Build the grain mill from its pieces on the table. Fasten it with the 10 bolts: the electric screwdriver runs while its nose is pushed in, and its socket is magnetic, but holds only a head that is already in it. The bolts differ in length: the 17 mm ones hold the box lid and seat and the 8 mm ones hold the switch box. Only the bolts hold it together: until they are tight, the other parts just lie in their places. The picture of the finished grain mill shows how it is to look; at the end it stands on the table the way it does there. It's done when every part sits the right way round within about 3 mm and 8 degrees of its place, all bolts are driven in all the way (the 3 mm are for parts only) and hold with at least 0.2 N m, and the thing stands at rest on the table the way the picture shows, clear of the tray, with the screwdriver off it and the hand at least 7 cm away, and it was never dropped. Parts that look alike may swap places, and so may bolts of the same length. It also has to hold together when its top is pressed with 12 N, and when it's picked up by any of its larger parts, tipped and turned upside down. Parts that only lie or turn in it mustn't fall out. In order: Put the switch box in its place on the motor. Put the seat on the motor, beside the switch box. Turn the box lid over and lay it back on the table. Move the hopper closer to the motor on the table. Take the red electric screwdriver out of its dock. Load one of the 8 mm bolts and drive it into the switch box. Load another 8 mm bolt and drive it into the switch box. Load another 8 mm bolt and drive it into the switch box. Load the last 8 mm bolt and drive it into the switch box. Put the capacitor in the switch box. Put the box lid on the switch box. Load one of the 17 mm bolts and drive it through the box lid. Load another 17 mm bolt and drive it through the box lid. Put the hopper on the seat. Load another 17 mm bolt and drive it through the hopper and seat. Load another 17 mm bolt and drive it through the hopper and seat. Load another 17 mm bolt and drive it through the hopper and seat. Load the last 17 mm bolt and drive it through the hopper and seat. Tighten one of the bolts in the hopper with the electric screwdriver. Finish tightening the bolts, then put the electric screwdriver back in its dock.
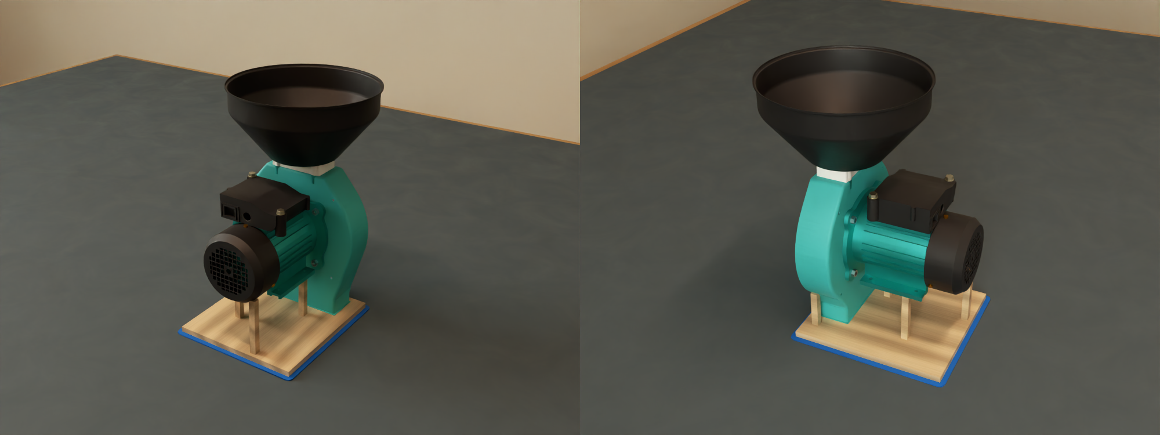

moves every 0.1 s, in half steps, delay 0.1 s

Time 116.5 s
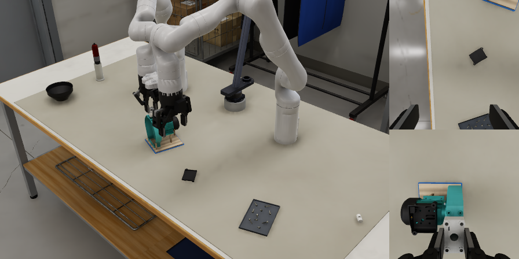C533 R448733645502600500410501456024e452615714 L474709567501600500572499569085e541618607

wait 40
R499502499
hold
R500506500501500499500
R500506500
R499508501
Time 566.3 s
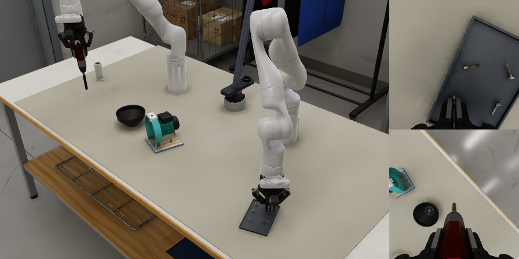C533 R384679661502600499400502502030e424620724 L553773538500600501400500502002e551628584

R523500491500490500500 L499490501
R538502484500484500500 L493480507501506501500
R555504478499476501500 L486474514506514503500
R572508469500468500500 L476470524511522505500
R586510463500464500500 L464470534516532510500
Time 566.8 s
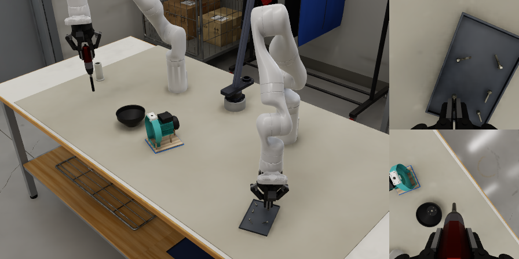C533 R395680656502600499401502484030e429617724 L550768541498600505401497511002e553625587

R593510459500460500500 L453476546520544514500
R594506460500458500500 L444478552521550518500
R593506459500458500500 L441482557524554521500
R593506459500458500500 L440486562524556527500
R593508456499458499500 L439488563524556529500
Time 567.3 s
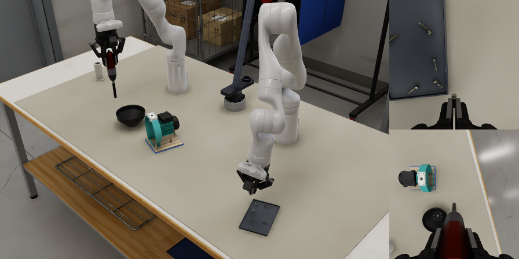C533 R416683646501600500412501453030e435616721 L537763553490597524414480547002e557624586

R596508456500458497500 L439486563522554532500
R596510456500460497500 L436484563522552535500
R597510458500458500500 L436482563519550538500
R597510460500458500500 L437482562519550541500
R596510459500458500500 L437484562518548542500
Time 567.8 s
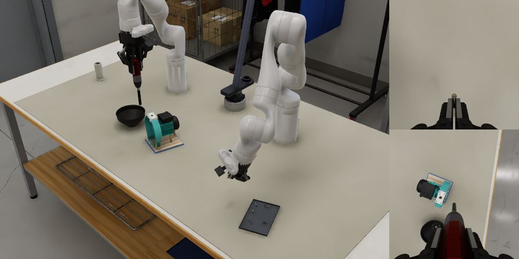C533 R441685635502600501436502423030e442618713 L520758570480586547455449573002e563629578

R591512458499460499500 L437486562516546546500
R587514459499462499500 L437484562515544548500
R574518466500468500500 L439482560513540549500
R562520474500474500500 L439480560512538551500
R541522481499480499500 L440478562512536554500
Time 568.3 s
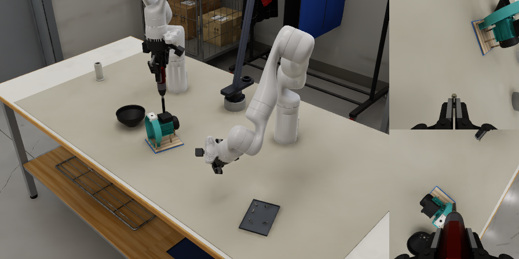C533 R463689625502600502465502407030e451624701 L504754586471568567511433573002e567638568

R525522488499488499500 L440478562511534555500
R510520496 L440480559509532556500
R504516499500498500500 L439482557509528559500
L439482557509526559500
L439482560508522561500
